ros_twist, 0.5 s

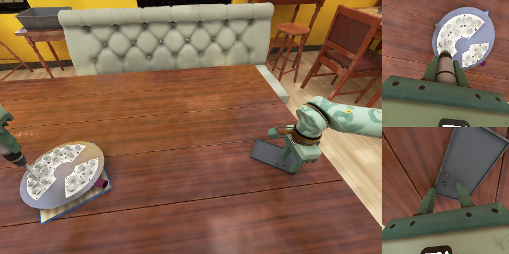R 473 -379 786, 0 -5 -100, 100 -4 0, 46. L 522 403 936, 1 0 -100, 0 -100 0, 32. Base. Head -8 46. Camera 176 -11 1302, 69 -10 -72, -14 -99 0

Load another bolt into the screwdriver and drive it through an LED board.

right_twist: {linear: {x: -0.001, y: -0.004, z: 0.001}, angular: {x: 0.00, y: 0.00, z: 0.00}}
right_gripper: {position: 0.056}
left_twist: {linear: {x: 0.000, y: 0.000, z: 0.000}, angular: {x: 0.00, y: 0.00, z: 0.00}}
left_gripper: {position: 0.022}
cmd_vel: {linear: {x: 0.000, y: 0.000}, angular: {z: 0.000}}
head: {pan: 0.00, tilt: 0.00}
